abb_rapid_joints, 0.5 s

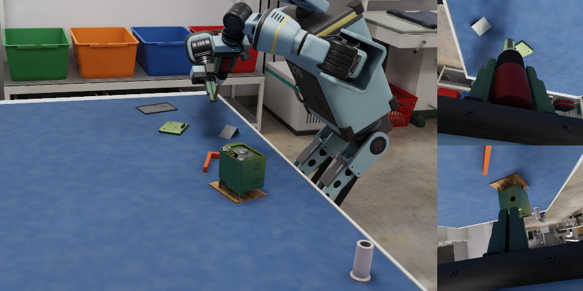R joints 108 11 -75 87 -87 54 -20, 517 152 193, 1 76 -65, -100 2 0, 2. L joints 141 55 -92 93 -54 85 -49, 517 238 319, 0 -50 -87, 100 -1 0, 37. Torso joints 364. Base. Camera 1150 2005 807, -31 -87 -37, -95 32 5
T_ROB_R: MoveAbsJ [108.1,11.1,-75.2,86.9,-87.4,53.8,-19.6], vmax, fine, tool0;
T_ROB_R: g_MoveTo 1.9;
T_ROB_L: MoveAbsJ [141.5,55.2,-91.7,93.3,-53.7,85.4,-48.8], vmax, fine, tool0;
T_ROB_L: g_MoveTo 36.9;
Set_torso [364.4];
Set_base [0.0,0.0,0.0];

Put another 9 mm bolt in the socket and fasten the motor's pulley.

T_ROB_R: MoveAbsJ [109.1,10.4,-75.1,86.5,-86.9,53.7,-19.2], vmax, fine, tool0;
T_ROB_R: g_MoveTo 2.9;
T_ROB_L: MoveAbsJ [141.4,55.2,-91.7,93.4,-53.6,85.2,-48.8], vmax, fine, tool0;
T_ROB_L: g_MoveTo 0.0;
Set_base [0.0,0.3,0.0];
